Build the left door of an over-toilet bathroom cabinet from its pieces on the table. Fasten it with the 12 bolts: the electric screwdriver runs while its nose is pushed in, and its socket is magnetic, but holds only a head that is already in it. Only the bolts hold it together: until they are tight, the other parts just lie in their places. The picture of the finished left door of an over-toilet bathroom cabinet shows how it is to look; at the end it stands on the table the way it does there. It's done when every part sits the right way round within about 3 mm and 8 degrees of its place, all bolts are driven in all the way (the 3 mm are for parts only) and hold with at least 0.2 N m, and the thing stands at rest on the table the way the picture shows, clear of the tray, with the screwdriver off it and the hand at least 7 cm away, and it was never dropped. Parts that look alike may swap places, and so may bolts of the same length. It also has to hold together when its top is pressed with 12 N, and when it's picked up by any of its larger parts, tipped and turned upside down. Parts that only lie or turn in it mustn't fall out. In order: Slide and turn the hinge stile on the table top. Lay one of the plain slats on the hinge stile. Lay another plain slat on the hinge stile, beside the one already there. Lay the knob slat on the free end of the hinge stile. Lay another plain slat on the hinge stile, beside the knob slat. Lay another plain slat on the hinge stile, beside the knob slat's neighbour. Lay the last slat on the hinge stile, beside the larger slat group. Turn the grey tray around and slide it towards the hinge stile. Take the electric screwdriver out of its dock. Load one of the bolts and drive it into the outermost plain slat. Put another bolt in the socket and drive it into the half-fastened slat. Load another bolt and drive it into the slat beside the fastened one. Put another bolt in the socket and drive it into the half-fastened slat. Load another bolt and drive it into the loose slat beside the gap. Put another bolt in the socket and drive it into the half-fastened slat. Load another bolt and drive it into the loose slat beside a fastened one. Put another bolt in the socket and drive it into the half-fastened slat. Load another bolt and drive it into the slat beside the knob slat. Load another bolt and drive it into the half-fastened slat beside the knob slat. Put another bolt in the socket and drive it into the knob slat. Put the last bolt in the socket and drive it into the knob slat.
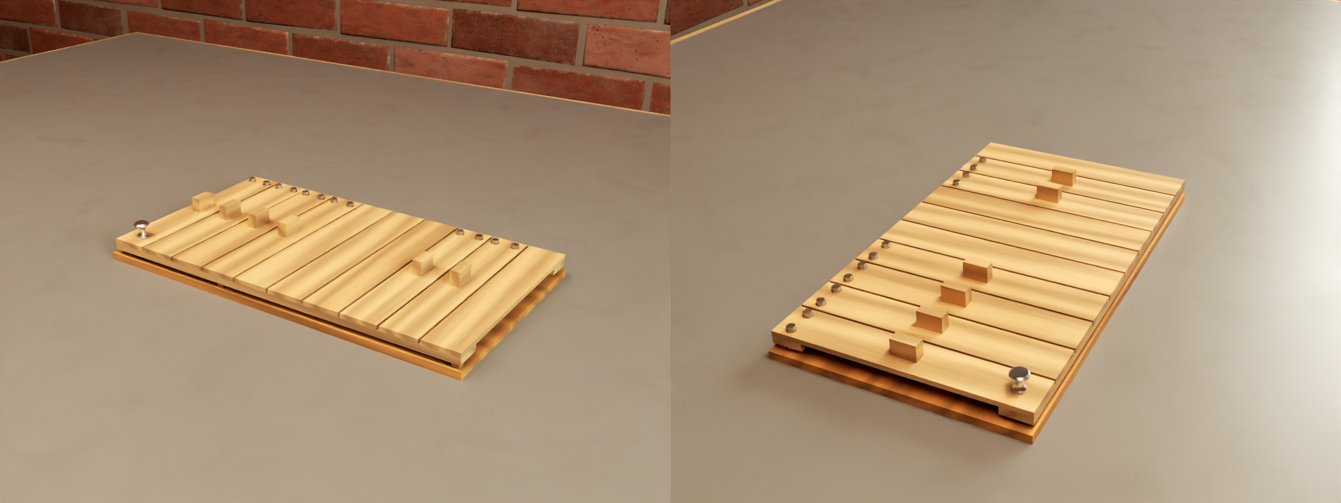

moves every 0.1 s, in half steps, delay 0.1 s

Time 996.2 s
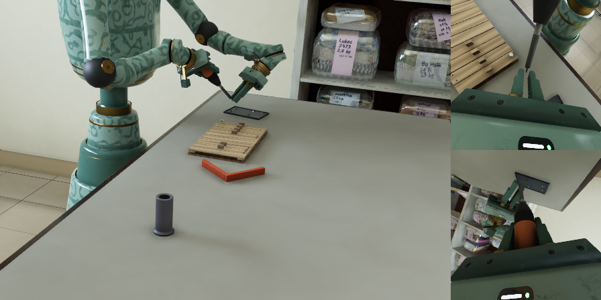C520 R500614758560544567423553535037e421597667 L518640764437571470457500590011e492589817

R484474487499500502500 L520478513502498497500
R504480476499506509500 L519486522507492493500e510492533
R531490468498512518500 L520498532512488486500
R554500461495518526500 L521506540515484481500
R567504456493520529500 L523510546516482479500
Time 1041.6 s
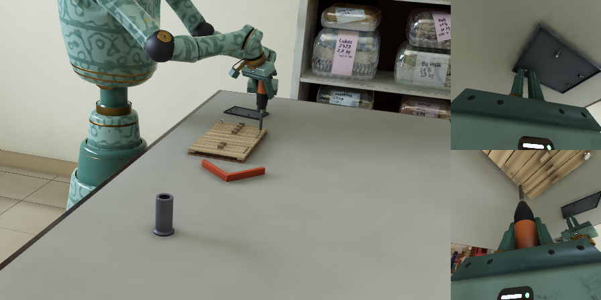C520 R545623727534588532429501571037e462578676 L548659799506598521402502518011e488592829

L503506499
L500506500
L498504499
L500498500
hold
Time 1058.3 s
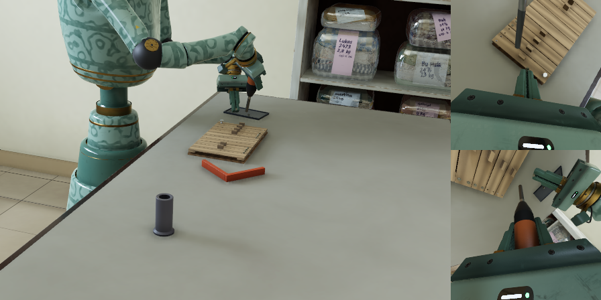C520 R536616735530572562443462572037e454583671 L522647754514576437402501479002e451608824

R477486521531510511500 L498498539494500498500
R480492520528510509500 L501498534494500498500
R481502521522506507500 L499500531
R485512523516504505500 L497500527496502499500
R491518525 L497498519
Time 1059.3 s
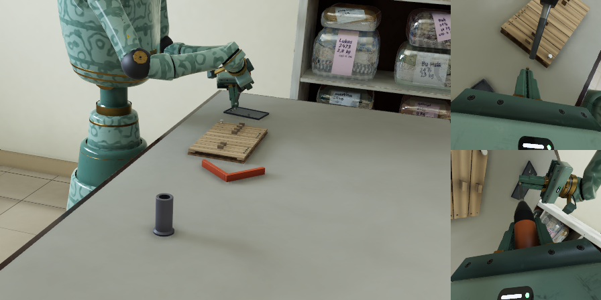C520 R529617745530554578453437562037e446591675 L522646767514571431402501480002e448607835

hold
hold
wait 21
L499496497503500502500
L499492494508500503500
L499490490513500502500
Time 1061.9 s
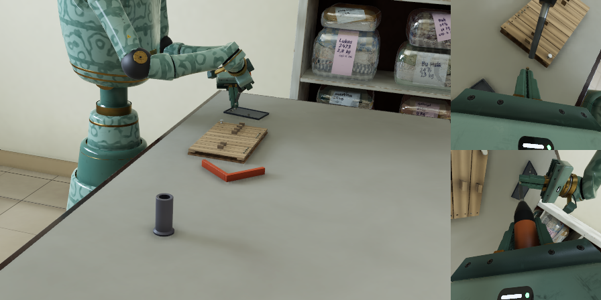C520 R529617745530555578453437562037e446591675 L522646767514571431402501480002e448607835

L499488490517500504500
L501486491515500503500
L502484494511500502500
L501486491
L501490491502500501500
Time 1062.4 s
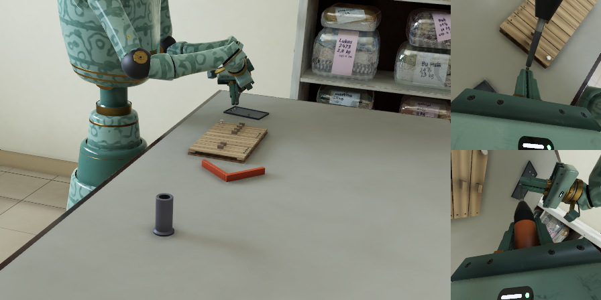C520 R529617745530555578453437562037e446591675 L522643764512580441402501480002e453607832

L500490488
L500486486
L501486484489500498500
L501488484474500495500
L500490488473500494500
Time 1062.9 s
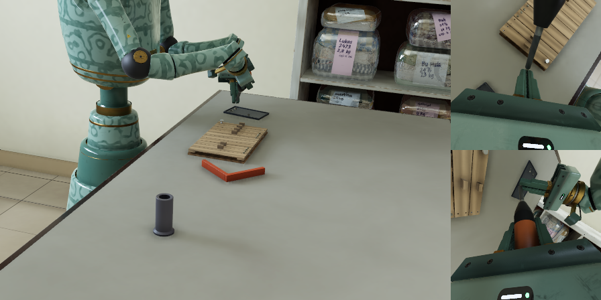C520 R529617744530554578453437562037e446591674 L522641762513578439402500480002e452607831

L502492494
L503492495492500497500
L502490497
hold
L499490494
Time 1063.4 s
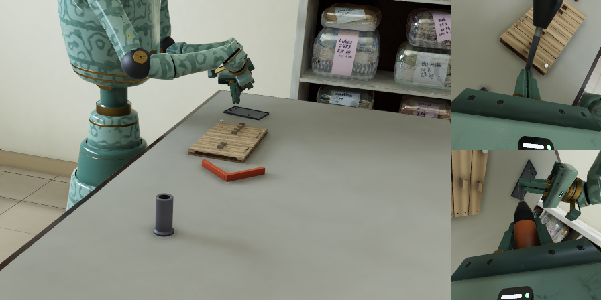C520 R529616744530554579453436561037e446591674 L523641762514572432402500480002e451608832

L499492494
L498496499
L499500502
L499502504
L499502502
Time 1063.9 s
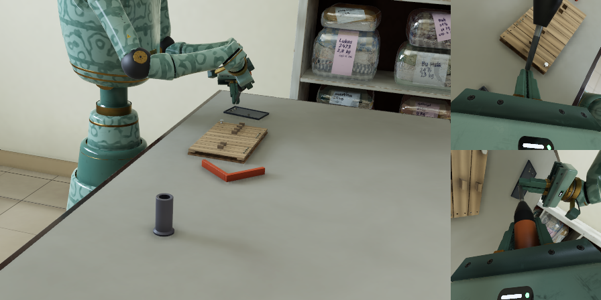C520 R529617745530554579453436562037e446591674 L522642763514572432402500480002e450608833

hold
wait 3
L499498502
L498504506
L497510512498502499500
L496514514498502499500
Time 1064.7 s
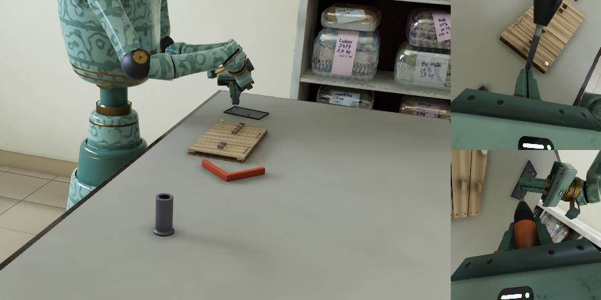C520 R529617745530554578453437562037e446591675 L522643763514571431402501480002e449607834

L497514512
L497510508498500499500
hold
hold
hold
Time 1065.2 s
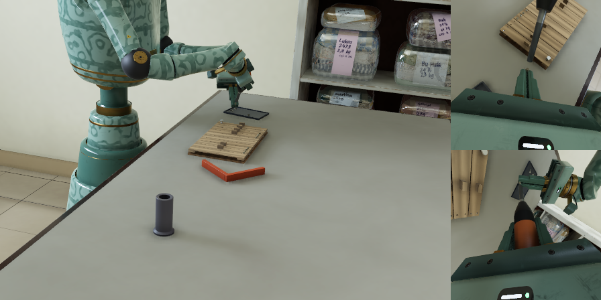C520 R529617745530555578453437562037e446591675 L522646766514570430402501481002e448607835

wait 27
R499494497
R500486488
R504474479
R506466473
R507464471
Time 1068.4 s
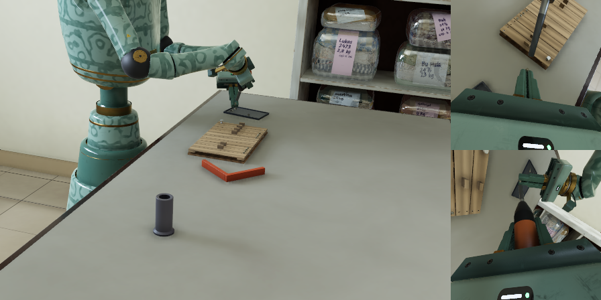C520 R530614742530555578453437562037e447589672 L522646765514570430402501481002e448607835

R508468474
R505476482
R501486491
hold
hold
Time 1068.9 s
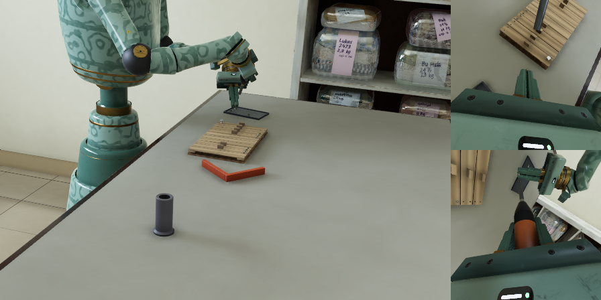C520 R531608737530555578453437562037e448586669 L522646765514570430402501481002e448607835

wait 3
L498492506
L495482516
L494474527506502499500
L500470536513508499500
L508470539520514499500
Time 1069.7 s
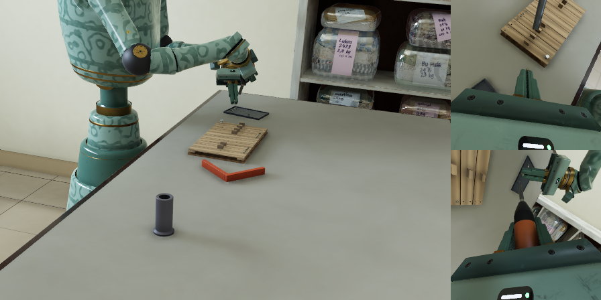C520 R531608737530555578453437562037e448586669 L521642769514571431402502481002e448607838

L513476539527518499500e550486526
L515486539530520498500
L518496538532520499500
L521506538532520499500
L524514537532520499500
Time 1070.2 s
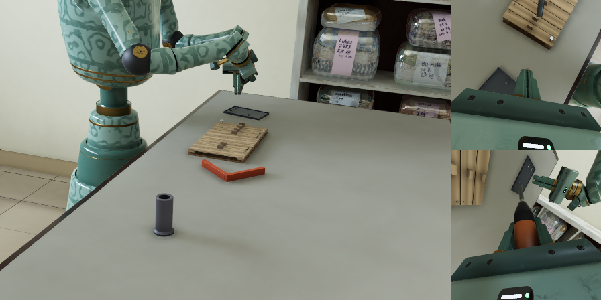C520 R531608737530555578453437562037e448587669 L525638780506587451400506500002e463602845

L523522539532520499500
L519528541533520497500
L518536543531520496500
L519544541530520498500
L519548536530518498500
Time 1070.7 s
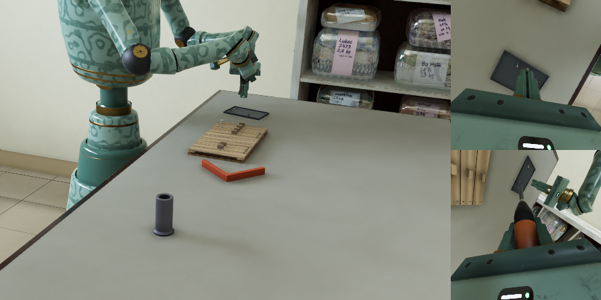C520 R531608737530555578453437562037e448586669 L531646791501597477402505520002e472599844

L515548531525516498500
L511540527520514499500
L510532521516510498500
L506520513509506497500
L501508506504502498500
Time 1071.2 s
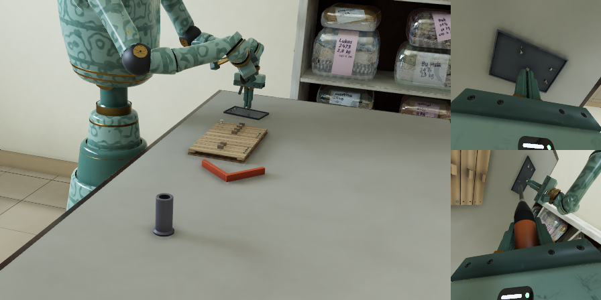C520 R531608737530555578453437562037e448586669 L535658799500600497406501533002e476598842

hold
L498498499
hold
L498500499
L498502499
L497504501
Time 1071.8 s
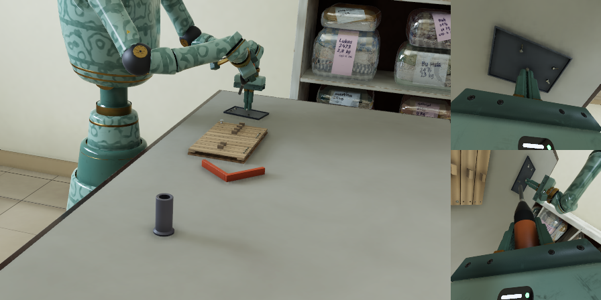C520 R531608737530555578453437562037e448586669 L535658799501600498406502534002e476598842

L499504502
L499504502
L498504499
L498506499
L499506502
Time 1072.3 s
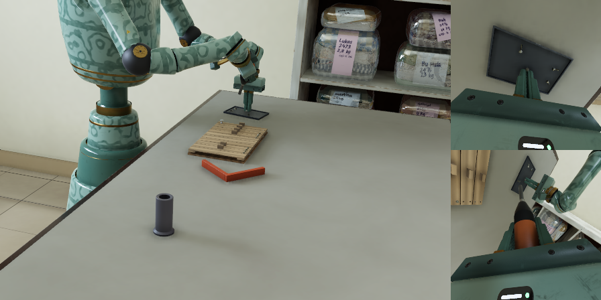C520 R531608737530555578453437562037e448586669 L534660799501600498406502534002e475598841

L499506502
L500498500
L499498502
hold
hold
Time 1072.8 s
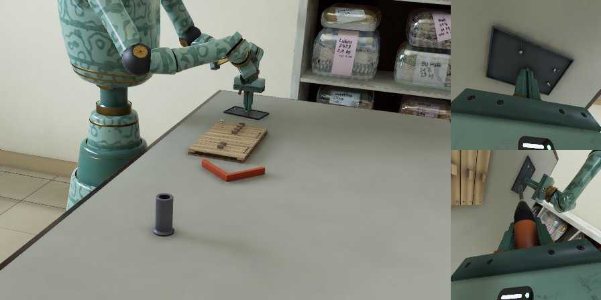C520 R531608737530555578453437562037e448587669 L534660799501600498406502534002e475598841

L498500499
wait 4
L499498502
hold
hold
L498498499500500500508
hold
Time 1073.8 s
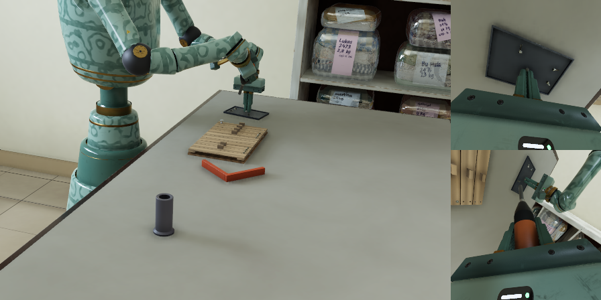C520 R531608737530555578453437562037e448587669 L534660799501600498406502534002e475598841

hold
hold
L500498500
L500490500
L499480502
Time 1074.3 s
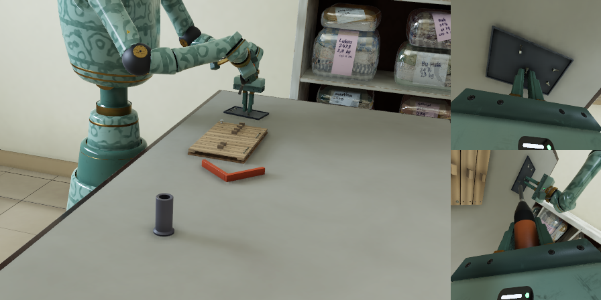C520 R531608737530555578453437562037e448587669 L534659799501600498406501534010e475598841

L502476501
L501478498501500503500
L502486497
L501494498
hold
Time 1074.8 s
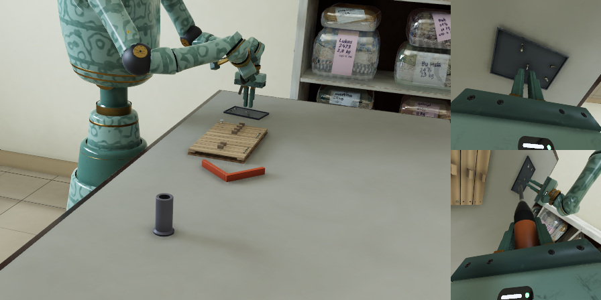C520 R531608737530555578453437562037e448586669 L535655799500600498406500534010e476598841

hold
hold
hold
hold
hold
hold
L498498499
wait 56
L499500502
L498504503
L498510503498500499500
L499512502
L499510502
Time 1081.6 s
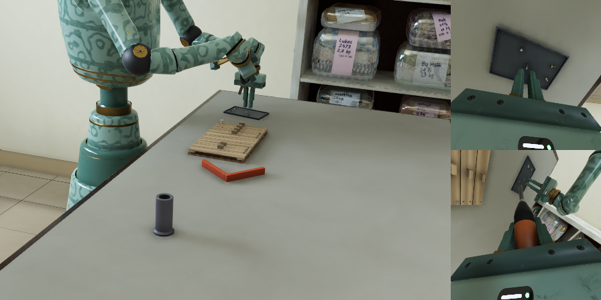C520 R531608737530555578453437562037e448586669 L535656799500600498406501534010e476598842

L499510502
L499510502
L499508502
L497508501
L498506499
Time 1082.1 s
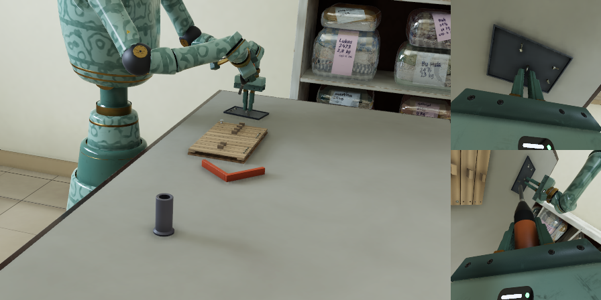C520 R531608737530555578453437562037e448586669 L535659800500600497406501534010e476598842

L498506499
L500504500
L497504501
L498504499
L500498500
